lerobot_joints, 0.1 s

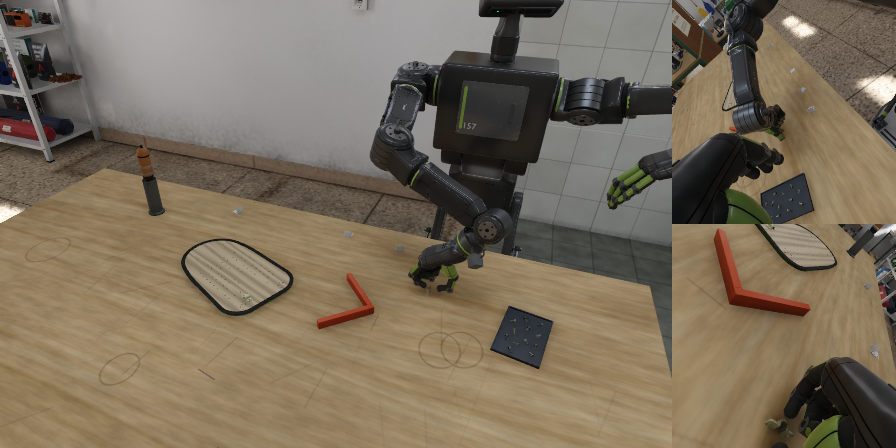R joints 79 -2 -105 67 -107 107 -20, 476 -36 8, -1 0 -100, 1 -100 0, 12, tips 17 28 106, 18 66 108, 6 44 74, -10 40 66, -21 39 60. L joints 135 70 -125 93 -41 84 110, 402 334 282, 0 0 -100, -1 100 0, 96, tips 15 12 123, 21 -106 124, 4 -106 125, -13 -107 122, -28 -104 102. Torso joints 362. Base. Camera 1340 74 728, -78 -32 -54, -38 93 0
{"right_j1.pos": 79.0, "right_j2.pos": -1.8, "right_j3.pos": -105.0, "right_j4.pos": 67.1, "right_j5.pos": -106.9, "right_j6.pos": 107.4, "right_j7.pos": -19.7, "right_grip.pos": 12, "right_thumb_x.pos": 17.3, "right_thumb_y.pos": 27.8, "right_thumb_z.pos": 106.4, "right_index_x.pos": 17.7, "right_index_y.pos": 66.0, "right_index_z.pos": 108.2, "right_middle_x.pos": 6.4, "right_middle_y.pos": 43.6, "right_middle_z.pos": 74.3, "right_ring_x.pos": -9.7, "right_ring_y.pos": 40.5, "right_ring_z.pos": 65.9, "right_little_x.pos": -21.5, "right_little_y.pos": 38.9, "right_little_z.pos": 59.6, "left_j1.pos": 134.7, "left_j2.pos": 70.5, "left_j3.pos": -124.9, "left_j4.pos": 93.0, "left_j5.pos": -41.1, "left_j6.pos": 84.3, "left_j7.pos": 109.8, "left_grip.pos": 100, "left_thumb_x.pos": 15.0, "left_thumb_y.pos": 12.0, "left_thumb_z.pos": 123.1, "left_index_x.pos": 21.1, "left_index_y.pos": -105.7, "left_index_z.pos": 124.2, "left_middle_x.pos": 4.0, "left_middle_y.pos": -106.2, "left_middle_z.pos": 125.3, "left_ring_x.pos": -12.5, "left_ring_y.pos": -106.9, "left_ring_z.pos": 121.6, "left_little_x.pos": -28.1, "left_little_y.pos": -104.4, "left_little_z.pos": 102.2, "t1.pos": 361.9, "forward.pos": 0.0, "left.pos": 0.0, "turn_left.pos": 0.0}

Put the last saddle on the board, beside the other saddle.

{"right_j1.pos": 77.6, "right_j2.pos": -1.7, "right_j3.pos": -103.9, "right_j4.pos": 66.7, "right_j5.pos": -108.8, "right_j6.pos": 107.8, "right_j7.pos": -20.0, "right_grip.pos": 13, "right_thumb_x.pos": 17.2, "right_thumb_y.pos": 27.7, "right_thumb_z.pos": 106.4, "right_index_x.pos": 17.7, "right_index_y.pos": 65.2, "right_index_z.pos": 108.1, "right_middle_x.pos": 6.3, "right_middle_y.pos": 43.7, "right_middle_z.pos": 73.9, "right_ring_x.pos": -9.7, "right_ring_y.pos": 40.5, "right_ring_z.pos": 66.0, "right_little_x.pos": -21.4, "right_little_y.pos": 38.9, "right_little_z.pos": 59.6, "left_j1.pos": 134.8, "left_j2.pos": 70.4, "left_j3.pos": -124.9, "left_j4.pos": 92.9, "left_j5.pos": -41.0, "left_j6.pos": 84.5, "left_j7.pos": 109.9, "left_grip.pos": 100, "left_thumb_x.pos": 15.0, "left_thumb_y.pos": 12.0, "left_thumb_z.pos": 123.1, "left_index_x.pos": 21.1, "left_index_y.pos": -105.7, "left_index_z.pos": 124.2, "left_middle_x.pos": 4.0, "left_middle_y.pos": -106.2, "left_middle_z.pos": 125.3, "left_ring_x.pos": -12.6, "left_ring_y.pos": -106.9, "left_ring_z.pos": 121.5, "left_little_x.pos": -28.2, "left_little_y.pos": -104.4, "left_little_z.pos": 102.2, "t1.pos": 360.3, "forward.pos": 0.0, "left.pos": 0.0, "turn_left.pos": 0.0}
